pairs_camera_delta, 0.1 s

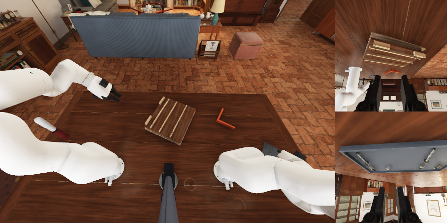R 699 253 720, 50 -6 87, -75 -54 39, 17. L -312 -91 744, 64 47 61, 3 -81 59, 30. Camera 799, 0 -59 -81

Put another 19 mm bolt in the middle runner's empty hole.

R: position x=+3 y=+11 z=+5 rotation rx=+1.0 ry=+1.4 rz=+0.2 | L: position x=+0 y=+0 z=+0 rotation rx=+0.0 ry=-0.1 rz=+0.0
